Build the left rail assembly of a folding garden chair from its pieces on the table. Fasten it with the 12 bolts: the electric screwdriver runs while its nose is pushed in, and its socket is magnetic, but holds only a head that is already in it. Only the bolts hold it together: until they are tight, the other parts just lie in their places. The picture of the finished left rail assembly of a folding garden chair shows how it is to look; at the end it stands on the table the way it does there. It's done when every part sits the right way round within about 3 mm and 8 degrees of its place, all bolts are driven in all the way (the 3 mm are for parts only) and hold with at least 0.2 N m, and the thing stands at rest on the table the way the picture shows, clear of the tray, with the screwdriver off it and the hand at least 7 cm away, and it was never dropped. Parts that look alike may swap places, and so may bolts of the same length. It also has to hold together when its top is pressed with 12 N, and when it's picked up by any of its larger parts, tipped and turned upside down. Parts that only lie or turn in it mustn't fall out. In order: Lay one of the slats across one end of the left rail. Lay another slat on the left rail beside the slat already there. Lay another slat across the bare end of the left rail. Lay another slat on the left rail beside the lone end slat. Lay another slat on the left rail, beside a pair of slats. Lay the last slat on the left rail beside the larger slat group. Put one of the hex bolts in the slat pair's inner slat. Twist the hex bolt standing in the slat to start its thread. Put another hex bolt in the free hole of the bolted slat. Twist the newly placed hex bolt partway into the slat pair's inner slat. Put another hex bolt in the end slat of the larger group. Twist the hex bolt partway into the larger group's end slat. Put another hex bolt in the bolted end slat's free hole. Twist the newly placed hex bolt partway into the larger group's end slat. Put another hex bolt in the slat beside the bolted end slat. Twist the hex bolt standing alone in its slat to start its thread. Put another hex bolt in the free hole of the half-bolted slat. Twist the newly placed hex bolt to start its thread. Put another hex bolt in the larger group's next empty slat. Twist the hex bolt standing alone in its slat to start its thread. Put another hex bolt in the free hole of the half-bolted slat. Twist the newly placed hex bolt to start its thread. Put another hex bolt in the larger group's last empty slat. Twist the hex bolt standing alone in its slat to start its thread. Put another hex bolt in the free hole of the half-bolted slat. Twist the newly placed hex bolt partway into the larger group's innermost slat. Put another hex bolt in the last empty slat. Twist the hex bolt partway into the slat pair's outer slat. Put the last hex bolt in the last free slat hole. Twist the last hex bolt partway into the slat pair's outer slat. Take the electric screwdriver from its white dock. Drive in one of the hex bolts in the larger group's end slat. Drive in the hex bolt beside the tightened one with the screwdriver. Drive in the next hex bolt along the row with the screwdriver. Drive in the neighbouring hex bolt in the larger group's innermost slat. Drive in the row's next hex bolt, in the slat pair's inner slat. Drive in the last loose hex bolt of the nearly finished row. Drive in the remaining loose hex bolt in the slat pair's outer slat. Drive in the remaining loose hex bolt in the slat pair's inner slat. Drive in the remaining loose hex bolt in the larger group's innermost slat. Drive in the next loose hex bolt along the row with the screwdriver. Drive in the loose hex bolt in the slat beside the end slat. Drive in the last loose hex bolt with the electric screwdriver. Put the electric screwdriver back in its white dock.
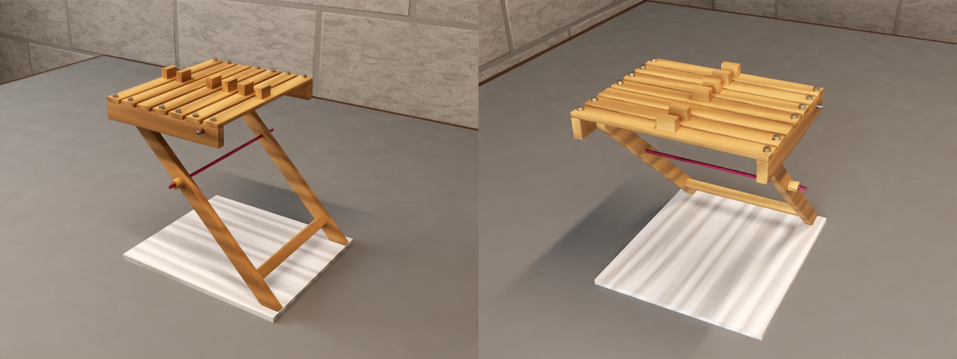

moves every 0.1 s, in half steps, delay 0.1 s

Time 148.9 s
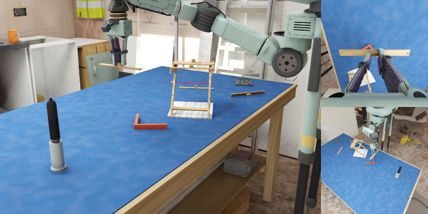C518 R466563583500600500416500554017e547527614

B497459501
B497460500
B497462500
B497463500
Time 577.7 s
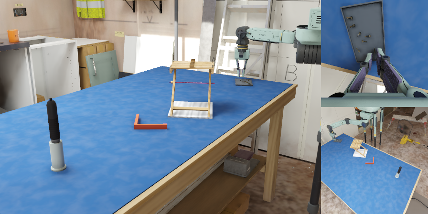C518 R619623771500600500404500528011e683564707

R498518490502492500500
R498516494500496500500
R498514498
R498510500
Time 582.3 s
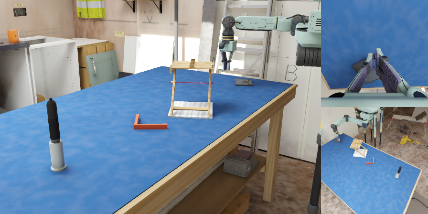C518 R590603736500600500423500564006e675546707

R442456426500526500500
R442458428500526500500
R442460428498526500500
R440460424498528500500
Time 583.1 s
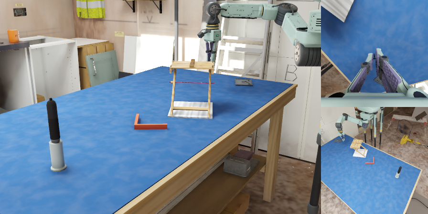C518 R562583702501600500456500590006e650530704

R438456426498528500500
R438460426500526500500
R436464424500526500500e428476474
R436474424500528500500e422502480
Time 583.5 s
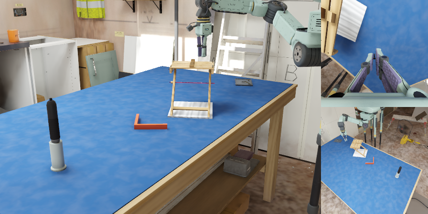C518 R551575689501600500472501596006e639528701

R434484420500528502500
R432494416500530502500
R432498418500530500500
R438500426500528500500
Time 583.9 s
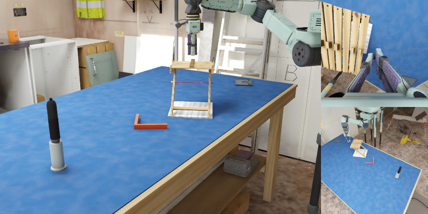C518 R535571670501600500496500600006e618526692

R446498434500524502500
R460496448500518502500
R474496464500512502500
R486498480500508502500
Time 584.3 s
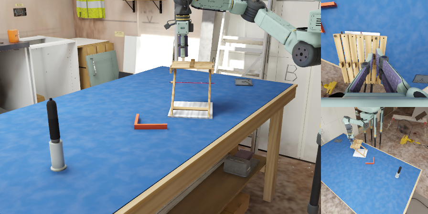C518 R524571657501600500512500599006e608525685

R494498492
hold
hold
hold
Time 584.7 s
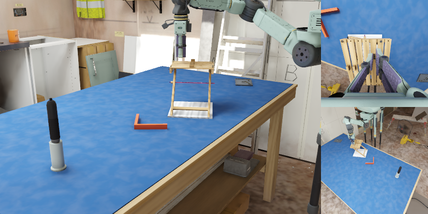C518 R523570655500600500514500599006e607524685

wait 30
R500502500
R500504502
R502508504
R506514506
R508518506
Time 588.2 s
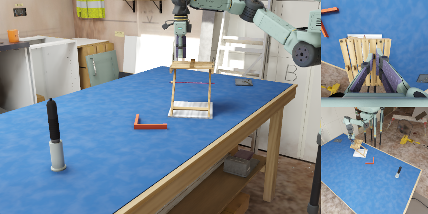C518 R523572656500600500514500599006e608525686

R506520506
R502518506
R500516504
R500512500
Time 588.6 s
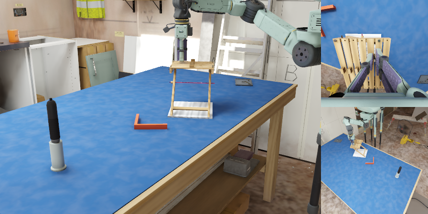C518 R524575657500600500514500599006e609526687

R500508500
hold
hold
R500502502500500500514
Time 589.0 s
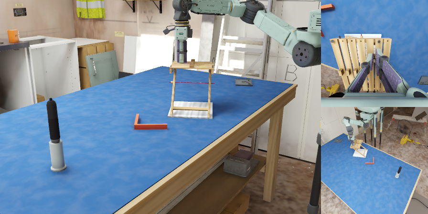C518 R524577657500600500514500599006e609527687

R500502502500500500506
R498502500
hold
hold
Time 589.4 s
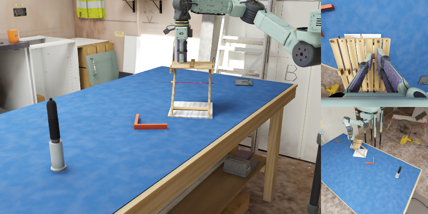C518 R524577658500600500514500599012e609527687

hold
hold
hold
hold
hold
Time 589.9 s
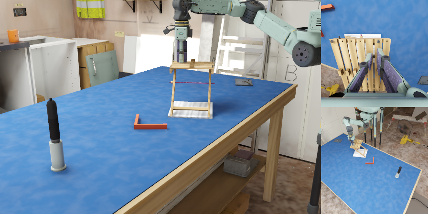C518 R524577658500600500514500599012e609527687

hold
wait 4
R500502498
R500500496
R498498496
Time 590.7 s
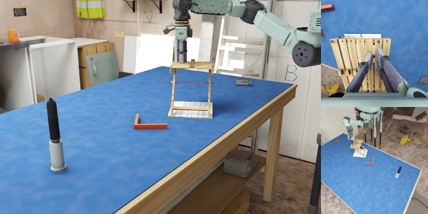C518 R524577657500600500514500599012e609527687

R498494498500498500500
R500490502500488500500
R502490502500474500500
R502494500500458498500
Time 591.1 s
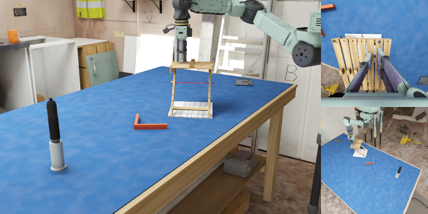C518 R524575657500600500508500600013e609527687

R502498500502444498500
R502500502502430500500
R502500502500422500500
R502500504500420500500
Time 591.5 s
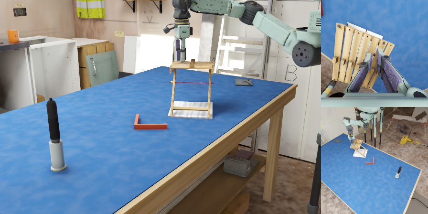C518 R525575657501600500465500594013e608530688

R502500502500418500500
R504500504500418500500
R502500504502418498500
R502500504502424498500
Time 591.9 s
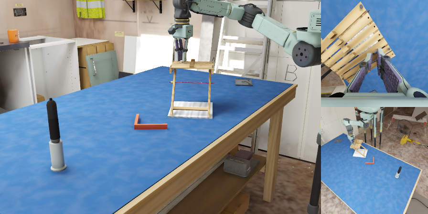C518 R525575658500600500419500558013e607533689

R500502502500434500500
R502502502500452500500
R502502502500468500500
R500500500500482500500
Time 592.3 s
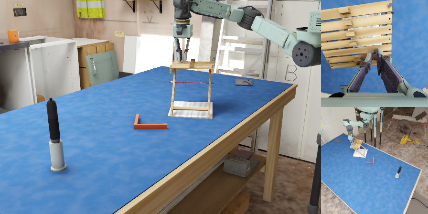C518 R525575659500600501402500522013e607535690

hold
hold
hold
hold
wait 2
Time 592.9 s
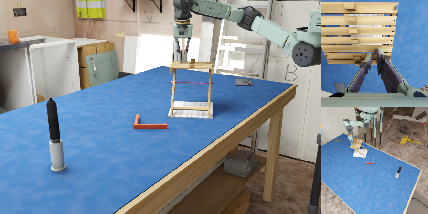C518 R525575659500600501401500514013e607536690

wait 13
R500502500
R498504502
R498506502500498500500
R498506502
R498506502
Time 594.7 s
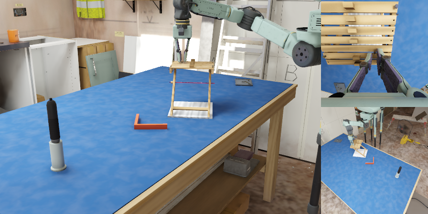C518 R525576659500600501401500513013e607536690

R500506502
R500504500
R500504500
R500504500
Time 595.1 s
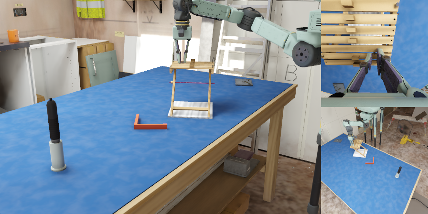C518 R525577659500600501401500513013e607536691

R500506500
hold
hold
hold
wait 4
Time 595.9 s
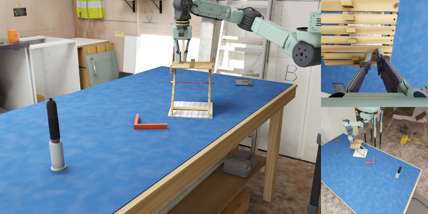C518 R525577659500600501401500513012e607537691

R500506500500500498488
hold
hold
hold
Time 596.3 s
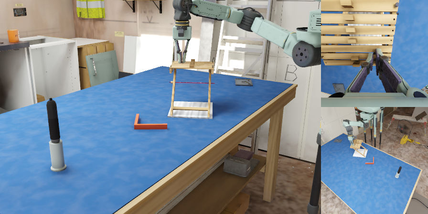C518 R525577659500600501401500514006e607537691

hold
hold
hold
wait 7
R502502500
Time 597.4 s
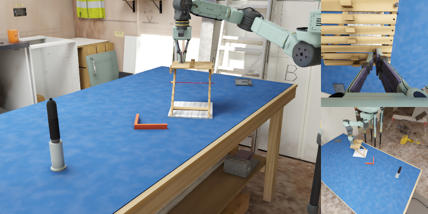C518 R525577659500600501401500514005e607537691

R502496500
R502490500
R500486498
R500486498
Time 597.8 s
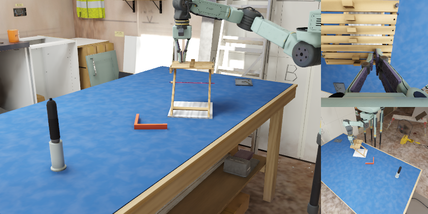C518 R525575659501600501401501513005e607536690

R500484500
R496482496502498500500
R488478486502490500500
R480480472502482500500
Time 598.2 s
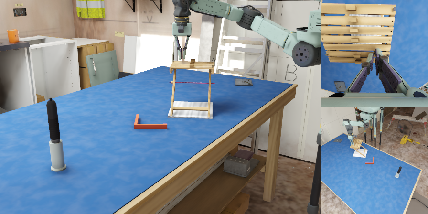C518 R524572658501600502401501511005e605534688

R468488460502472500500
R460496450502466500500
R456502446502464500500
R460504450502466502500
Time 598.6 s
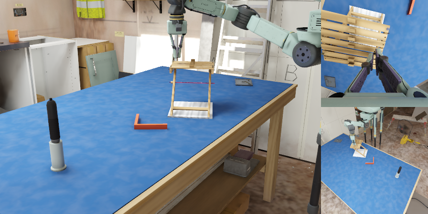C518 R516570648501600503401501488005e596534680

R468504460500472502500
R478506472500482502500
R488506484500490500500
R496504494
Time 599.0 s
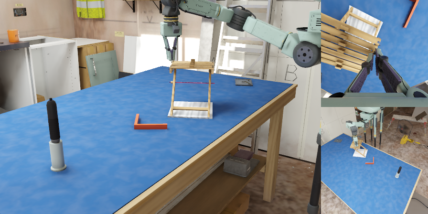C518 R511571642500600503404501473005e591534675

hold
hold
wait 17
R500502500
R500506498
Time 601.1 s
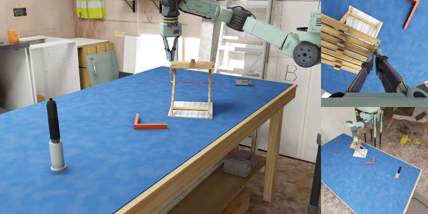C518 R511571642500600503404501473005e591535675

R502508498500500502500
R502510498498500502500
R502510498
R500508498
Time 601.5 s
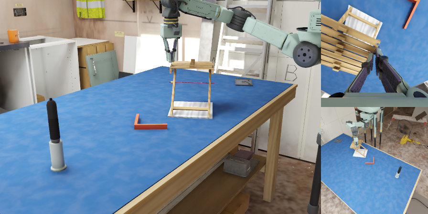C518 R511573641499600502404500473005e591536676

R500506498
R500506500
R500506500
R500508500
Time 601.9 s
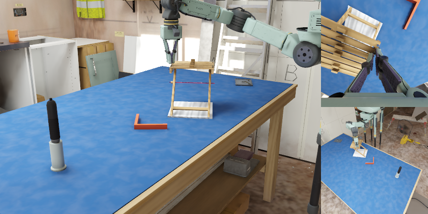C518 R511574641499600502404499473005e591536676

hold
R500506500
hold
hold
hold
R500504500
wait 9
R500502500
hold
R500500500
hold
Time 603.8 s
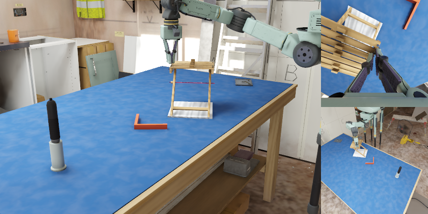C518 R511574641499600502404500473005e591536676

hold
R500502502
R502502502
R502502500
